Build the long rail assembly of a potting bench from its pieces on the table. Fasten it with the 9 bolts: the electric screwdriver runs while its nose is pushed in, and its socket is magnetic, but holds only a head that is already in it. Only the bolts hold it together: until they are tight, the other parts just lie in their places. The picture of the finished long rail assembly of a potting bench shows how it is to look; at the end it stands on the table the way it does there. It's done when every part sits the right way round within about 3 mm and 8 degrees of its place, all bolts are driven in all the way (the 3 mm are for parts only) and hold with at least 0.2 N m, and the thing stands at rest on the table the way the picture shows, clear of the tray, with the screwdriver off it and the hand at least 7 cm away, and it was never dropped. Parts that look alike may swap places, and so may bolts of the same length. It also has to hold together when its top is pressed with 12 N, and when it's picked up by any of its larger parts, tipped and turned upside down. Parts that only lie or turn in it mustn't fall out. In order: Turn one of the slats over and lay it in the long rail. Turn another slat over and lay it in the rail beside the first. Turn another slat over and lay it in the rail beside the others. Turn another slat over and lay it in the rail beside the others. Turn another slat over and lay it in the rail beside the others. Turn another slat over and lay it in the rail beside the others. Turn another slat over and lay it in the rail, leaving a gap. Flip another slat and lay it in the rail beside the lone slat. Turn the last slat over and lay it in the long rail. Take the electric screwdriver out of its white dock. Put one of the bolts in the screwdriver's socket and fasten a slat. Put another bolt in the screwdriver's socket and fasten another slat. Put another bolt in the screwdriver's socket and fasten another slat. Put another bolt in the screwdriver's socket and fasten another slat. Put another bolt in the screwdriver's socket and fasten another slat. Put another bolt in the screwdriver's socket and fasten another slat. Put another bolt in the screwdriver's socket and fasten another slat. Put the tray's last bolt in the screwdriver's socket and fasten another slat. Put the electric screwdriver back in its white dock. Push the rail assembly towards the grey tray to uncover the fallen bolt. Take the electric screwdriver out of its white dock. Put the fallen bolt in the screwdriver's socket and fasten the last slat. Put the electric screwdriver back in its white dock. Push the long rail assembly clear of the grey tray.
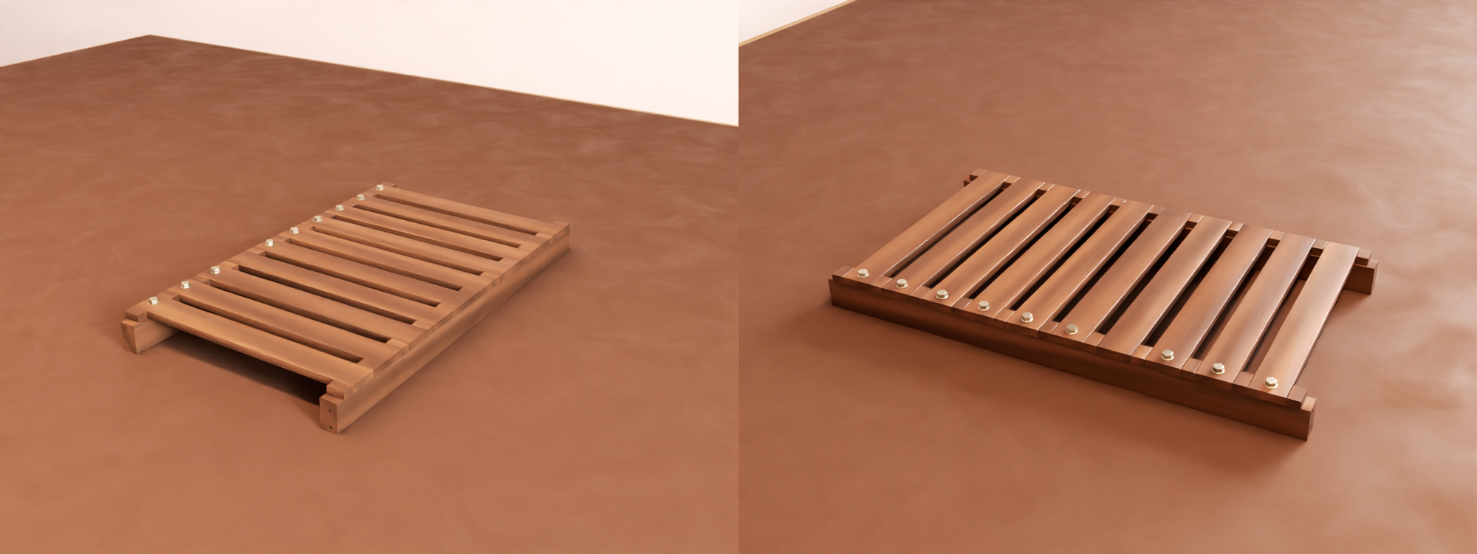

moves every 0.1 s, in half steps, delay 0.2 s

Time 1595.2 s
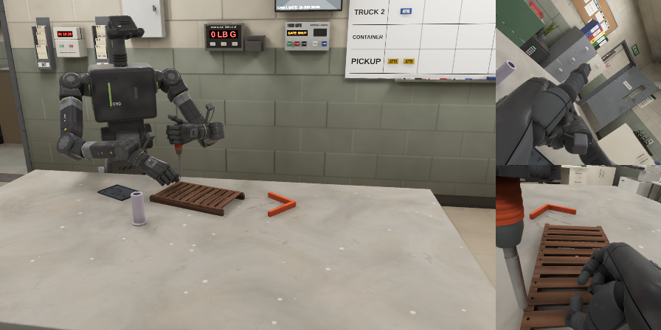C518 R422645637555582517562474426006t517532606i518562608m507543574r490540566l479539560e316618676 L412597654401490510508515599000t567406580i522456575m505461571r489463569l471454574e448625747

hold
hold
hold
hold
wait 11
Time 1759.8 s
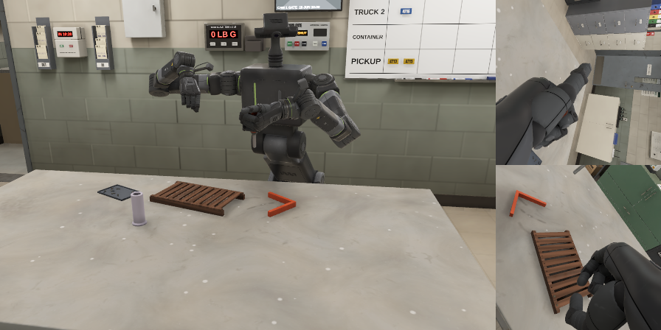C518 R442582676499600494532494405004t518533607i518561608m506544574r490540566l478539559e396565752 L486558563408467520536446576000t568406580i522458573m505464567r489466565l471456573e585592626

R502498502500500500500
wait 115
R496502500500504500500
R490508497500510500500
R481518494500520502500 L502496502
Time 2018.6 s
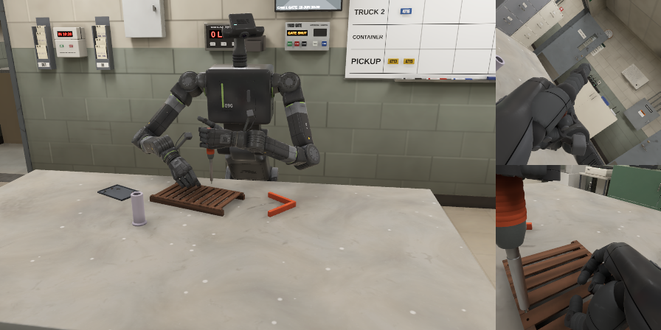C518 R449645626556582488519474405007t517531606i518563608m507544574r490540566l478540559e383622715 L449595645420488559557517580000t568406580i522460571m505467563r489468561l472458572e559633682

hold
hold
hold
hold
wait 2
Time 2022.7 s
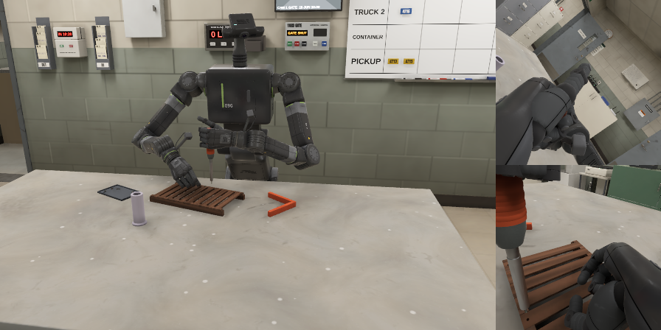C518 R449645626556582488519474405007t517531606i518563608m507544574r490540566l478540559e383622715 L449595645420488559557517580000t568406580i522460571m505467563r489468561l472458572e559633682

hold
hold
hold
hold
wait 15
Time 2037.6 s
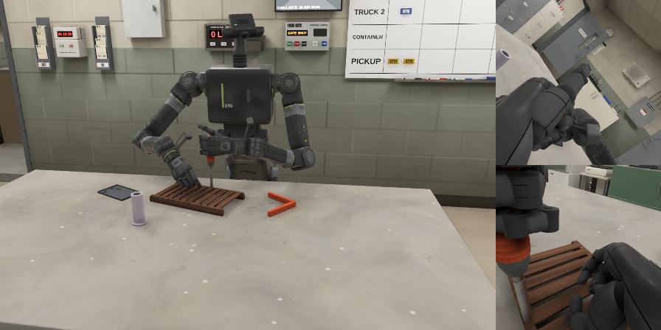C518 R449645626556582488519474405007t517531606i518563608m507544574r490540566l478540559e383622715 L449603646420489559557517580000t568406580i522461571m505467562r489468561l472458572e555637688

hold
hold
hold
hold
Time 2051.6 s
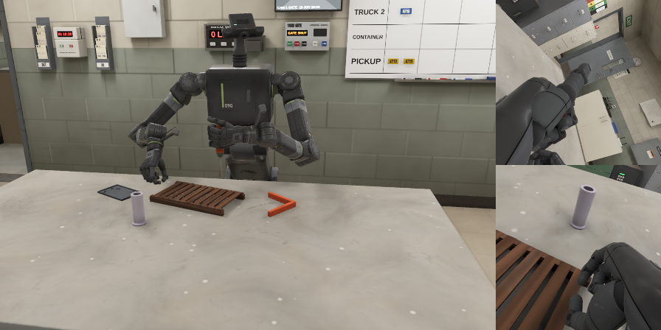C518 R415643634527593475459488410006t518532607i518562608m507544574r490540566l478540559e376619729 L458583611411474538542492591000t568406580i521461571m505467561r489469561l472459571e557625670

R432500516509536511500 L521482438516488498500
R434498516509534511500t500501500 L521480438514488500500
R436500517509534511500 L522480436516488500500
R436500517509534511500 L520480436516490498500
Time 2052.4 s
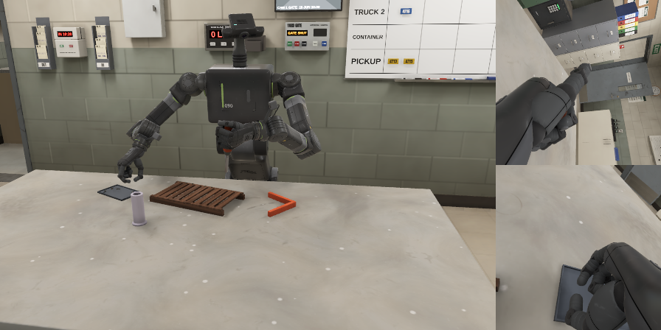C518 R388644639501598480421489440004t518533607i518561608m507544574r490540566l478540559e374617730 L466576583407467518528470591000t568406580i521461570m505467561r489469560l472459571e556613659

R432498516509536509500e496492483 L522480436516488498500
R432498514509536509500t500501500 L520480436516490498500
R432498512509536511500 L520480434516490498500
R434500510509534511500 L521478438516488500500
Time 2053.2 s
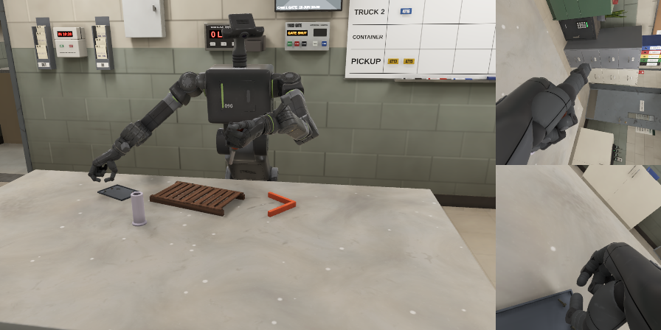C518 R360645642481598498403481483003t518534607i518560608m507544574r490540566l478540559e374616723 L474569555406466496515450585000t568406580i521461570m505467561r489469560l472459571e551595647

R490498503
R500496502502502502500
hold
hold
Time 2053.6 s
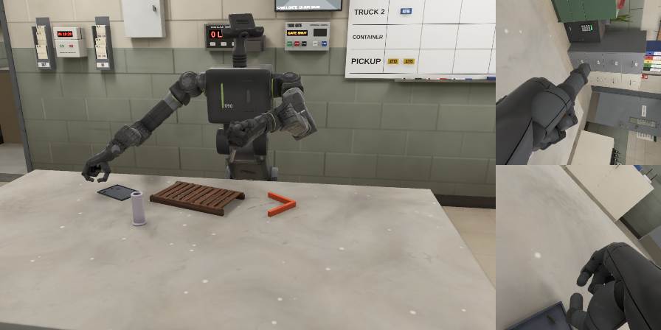C518 R355645643479598502403479491003t518534607i518560608m507544574r490540566l478540559e374615720 L475567551406466494514447584000t568406580i521461570m505467561r489469560l472459571e549590645

hold
hold
B498503500
B492513499
L506496503502500500500 B485527499
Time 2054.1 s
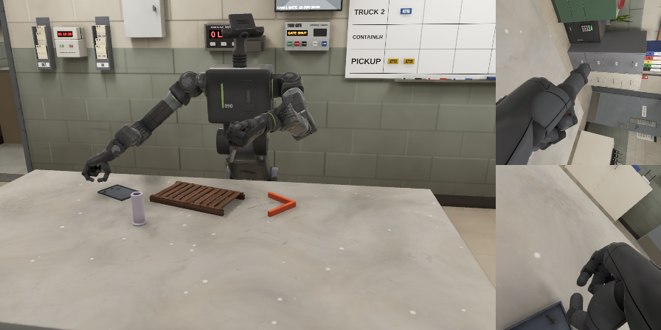C518 R355645643479598502403479491003t518534607i518560608m507544574r490540566l478540559e374615720 L475567551406466493513447584000t568406580i521461570m505467561r489469560l472459571e549590645

B479538499
B476541499
B479536498
B486524499
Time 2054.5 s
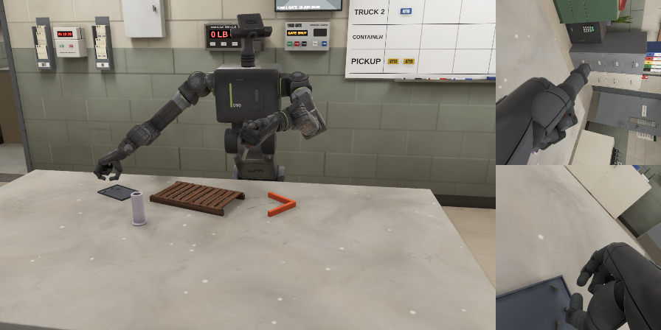C518 R368645648479598502403479492003t518534607i518560608m507544574r490540566l478540559e385615724 L488567556406466493514446583000t568406580i521461570m505467561r489469560l472459571e560590649

hold
hold
hold
hold
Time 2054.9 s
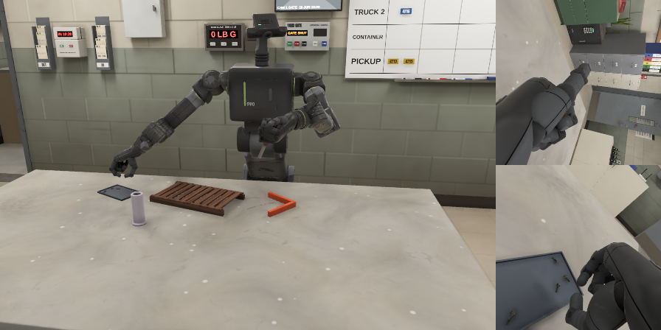C518 R378644652478598502403478492003t518534607i518560608m507544574r490540566l478540559e397615729 L498567560406466494514446583000t568406580i521461570m505467561r489469560l472459571e571590653

hold
R507492505
hold
hold
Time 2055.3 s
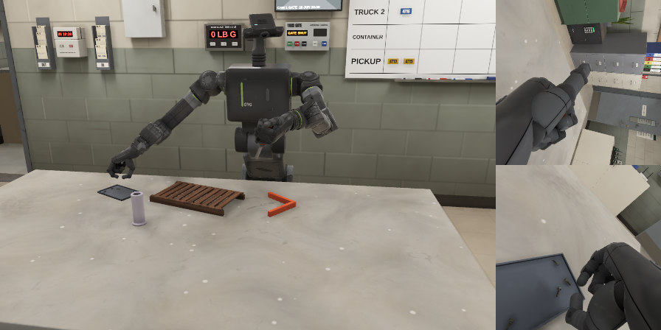C518 R377645652479598502403479492003t518534607i518560608m507544574r490540566l478540559e396615729 L496567559406466494514446583000t568406580i521461570m505467561r489469560l472459571e571590653

hold
hold
hold
hold
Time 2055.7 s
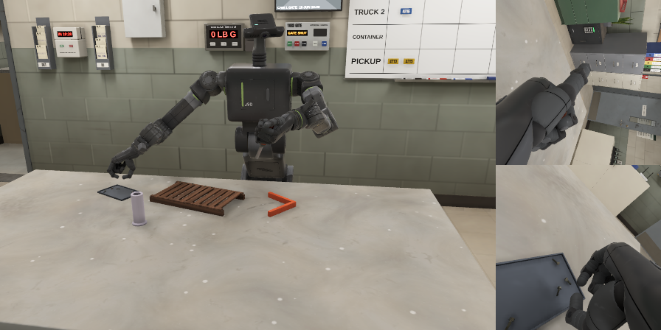C518 R376645652479598502403479492003t518534607i518560608m507544574r490540566l478540559e396615729 L496568559406466494514446583000t568406580i521461570m505467561r489469560l472459571e571590653

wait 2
Re490488499
Re476470499
Re468458500
Re468454498
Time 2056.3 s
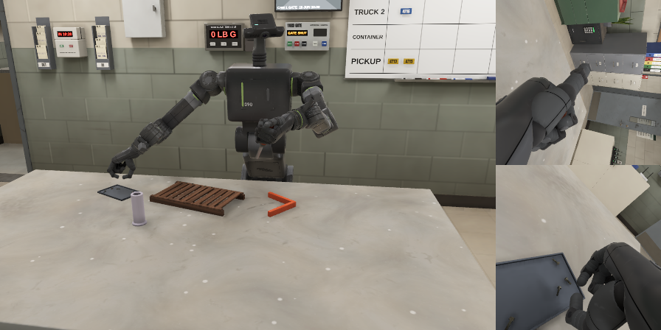C518 R377645652479598502403479492003t518534607i518560608m507544574r490540566l478540559e396614729 L496568559406466494514446583000t568406580i521461570m505467561r489469560l472459571e571590653

Re472454497
Re474456495
Re478460495
hold
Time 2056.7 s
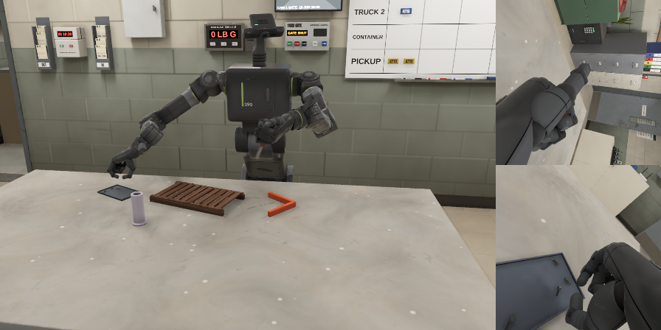C518 R376645652478598502403479492003t518534607i518560608m507544574r490540566l478540559e389605729 L496567559406466494514446583000t568406580i521461570m505467561r489469560l472459571e571590653

hold
hold
hold
hold
hold
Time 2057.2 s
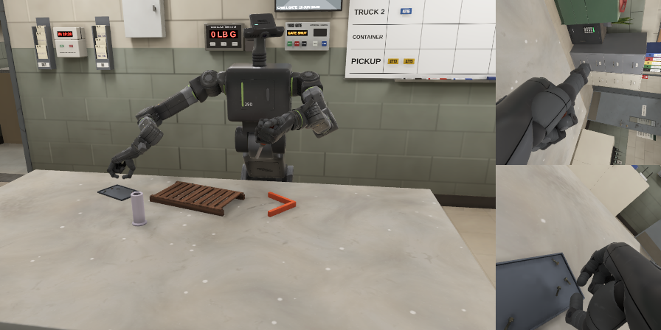C518 R376645652479598502403479492003t518534607i518560608m507544574r490540566l478540559e386600729 L496568559406466494514446583000t568406580i521461570m505467561r489469560l472459571e571590653

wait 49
R496500502
R484510502500498500500
R470522502500496500500
R456534501498494500500
R458536501498494502500
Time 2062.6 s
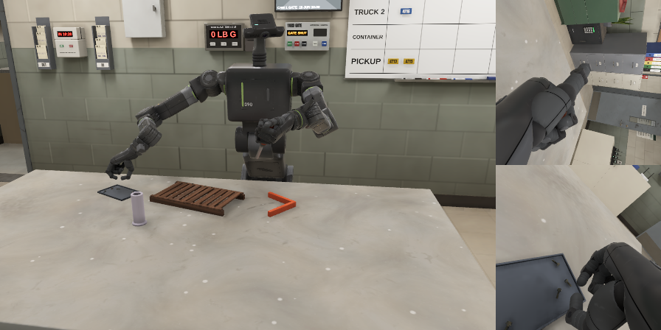C518 R373648652479598502403479491003t518534607i518560608m507544574r490540566l478540559e386600730 L496568559406466494514446583000t568406580i521461570m505467561r489469560l472459571e571590653

R476532501
R494522499500498500500e500500498
hold
R500498502
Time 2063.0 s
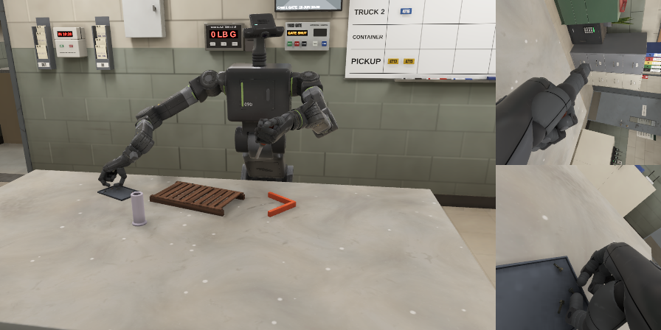C518 R367654652479598501403479488003t518534607i518560608m507544574r490540566l478540559e386601731 L496567559406466494514446583000t568406580i521461570m505467561r489469560l472459571e571590653

hold
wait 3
R502498502
R502500502
hold
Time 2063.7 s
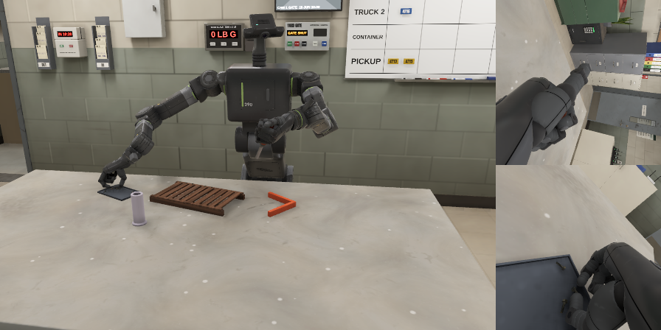C518 R367655652479598501403479488003t518534607i518560608m507544574r490540566l478540559e386600731 L496567559406466494514446583000t568406580i521461570m505467561r489469560l472459571e571590653

R502500500
Rt500499500i500499500
Rt500503500i501495500
hold
Rt500503500i500495499
R502498502t500502500i500495499
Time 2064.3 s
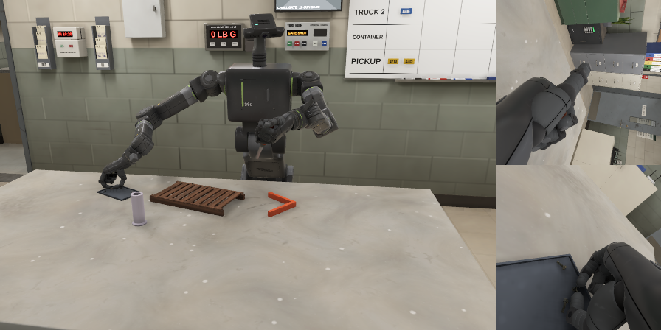C518 R367656652479598501403479488000t517536606i519558608m507544574r490540566l478540559e386600731 L496568559406466494514446583000t568406580i521461570m505467561r489469560l472459571e571590653

Ri500495500
Rt500502500
R502498502t500498500i500499500
Rt500501499i500498498
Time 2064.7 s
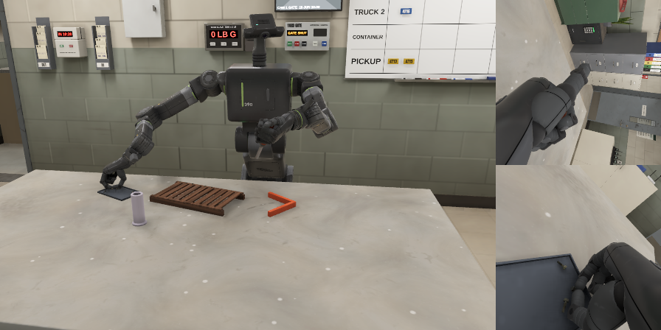C518 R367656652479598501403479488000t518538606i519552608m507544574r490540566l478540559e386600731 L496567559406466494514446583000t568406580i521461570m505467561r489469560l472459571e571590653

Rt501503498i501496497m500500497r500500497l501500498
hold
Rt501504499i501496498m500500497r500500497l501500497
R502498500t500504499m500500497r500500497
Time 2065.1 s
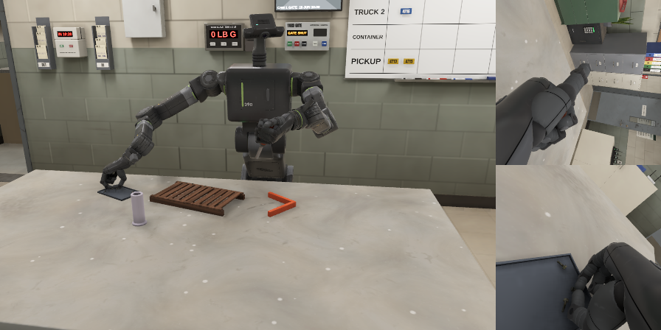C518 R367656652479598501403479488000t518538605i519551608m507544572r490540564l479540558e386600731 L496567559406466494514446583000t568406580i521461570m505467561r489469560l472459571e571590653

R502500500m500500497l500500498
Rm500500497r500500497l500500498
R502498502t500502499m500500497l500500498
Rm500500497r500501498l500501498
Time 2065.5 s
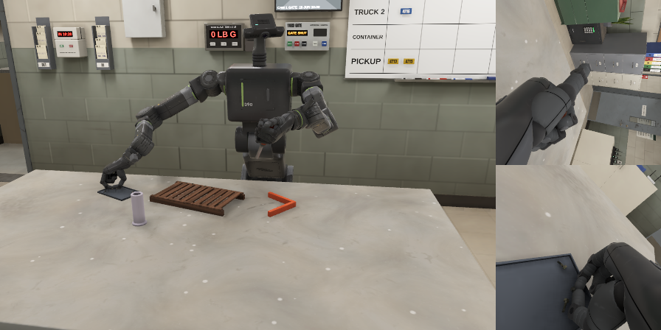C518 R367656652479598501403479488000t517539605i520552608m507544568r490540561l479540555e386600731 L496567559406466494514446583000t568406580i521461570m505467561r489469560l472459571e571590653

hold
R502500502i500497498
Rt501503499r500501499
hold
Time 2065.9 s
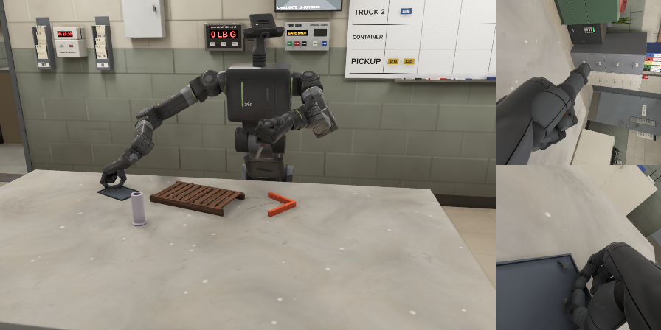C518 R367656652479598501403479488000t517539605i520551608m507544565r490541559l479541553e386600731 L496568559406466494514446583000t568406580i521461570m505467561r489469560l472459571e571590653

R502498502
hold
hold
hold
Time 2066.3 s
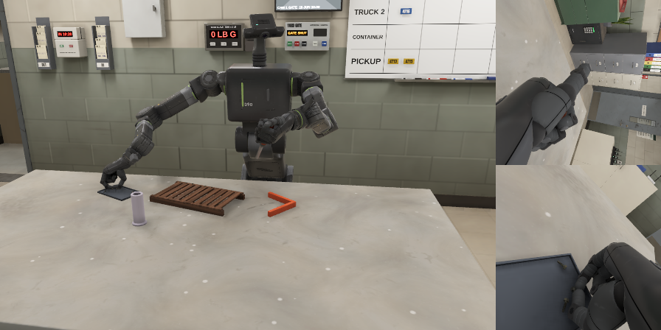C518 R367656652479598501403479488000t517539605i519552608m507544565r490542558l479541553e386600731 L496567559406466494514446583000t568406580i521461570m505467561r489469560l472459571e571590653

hold
Re568606508
hold
Ri501496498
R497500512500502502500l500500499
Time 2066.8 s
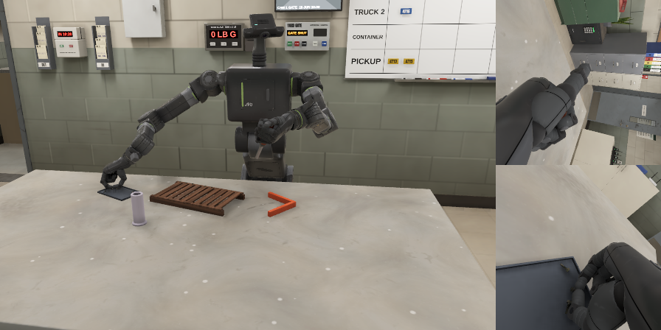C518 R368655650479598500403479486000t518539605i519551608m507544565r490542558l479541553e388604731 L496567559406466494514446583000t568406580i521461570m505467561r489469560l472459571e571590653

R500498502
hold
hold
R502496500l500500501
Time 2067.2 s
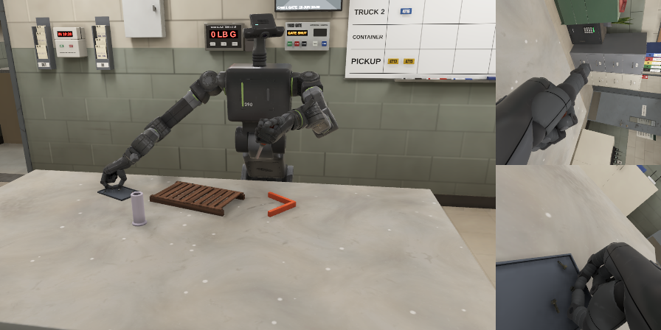C518 R367656652479598500403479488000t518539605i520551608m507544565r490542558l478541552e394614733 L496567559406466494514446583000t568406580i521461570m505467561r489469560l472459571e571590653

R502494502
R502492502
R500486502
R502478500t500504499l500500499
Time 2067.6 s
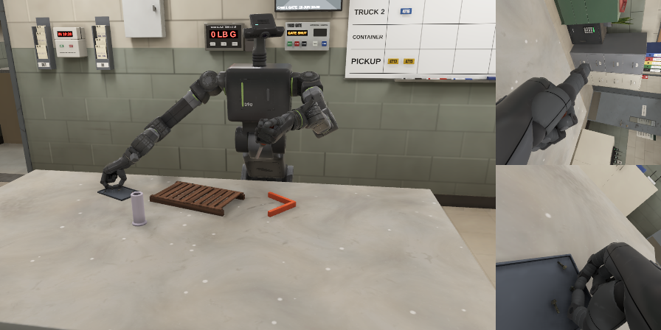C518 R367656652479598500403479488000t518539606i520551608m507544565r490542558l478541553e394614732 L496568559406466494514446583000t568406580i521461570m505467561r489469560l472459571e571590653

R517478496498498496500t500504498m500501499r499501499l500501499
R535482490497496488500m500501498r499501498
R558484483492492479500l500501499
R579480477489490471500
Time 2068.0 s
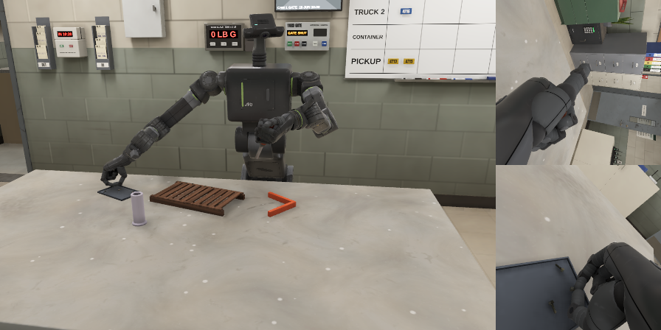C518 R369652651481598500403481487000t518539606i520551608m507545564r490542557l478541552e394613732 L496567559406466494514446583000t568406580i521461570m505467561r489469560l472459571e571590653

R592478475490488465500
R596476473490488465500
R598478473488488464500e518514482
R596478473488488464500
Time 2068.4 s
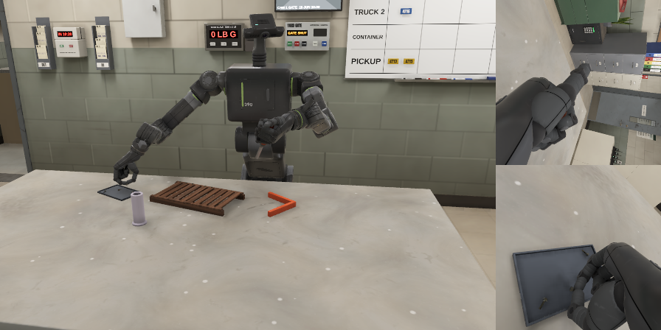C518 R386648646503600492402501480000t518539606i520551608m507545563r489543556l478542551e396615730 L496567559406466494514446583000t568406580i521461570m505467561r489469560l472459571e571590653

R596476473488488462500
R594478475490488465500
R595480477488488464500
R597482477488488464500
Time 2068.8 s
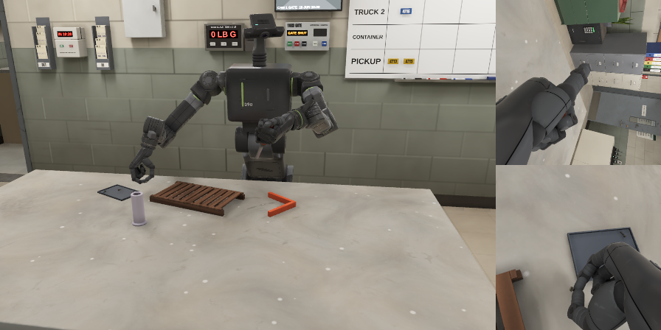C518 R406643640529595486407524471000t518539606i520551608m507545563r489543556l478542551e401619726 L496568559406466494514446583000t568406580i521461570m505467561r489469560l472459571e571590653

R596484475488488464500
R596482471488488464500t501504498
R596484471488488464500
R596486473488488464500e541518479
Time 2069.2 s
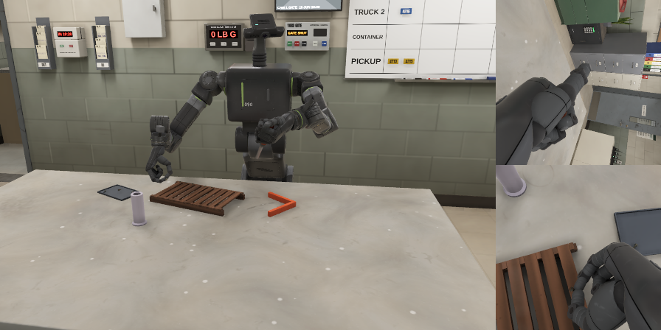C518 R426638635553583482419544461000t518539606i520551608m507545563r489543556l478542551e408624722 L496567559406466494514446583000t568406580i521461570m505467561r489469560l472459571e571590653

R596484473488488462500
R596482473488488462500
R594482471488488464500
R592484471488490466500
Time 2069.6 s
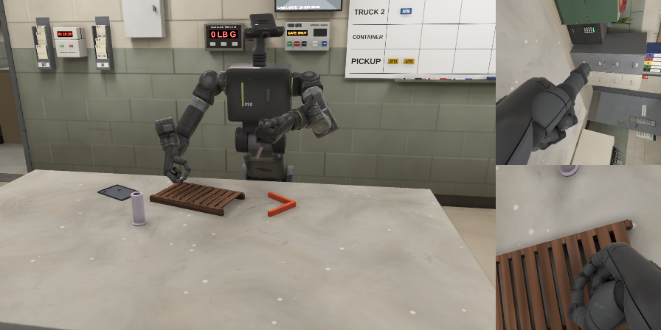C518 R446634630575564482437559450000t518539606i520551608m507545563r489543556l478542551e417628718 L496567559406466494514446583000t568406580i521461570m505467561r489469560l472459571e571590653

R594484473490490465500
R598482473490488465500
R600482471488488464500e538504482
R596486471488490464500e522500484
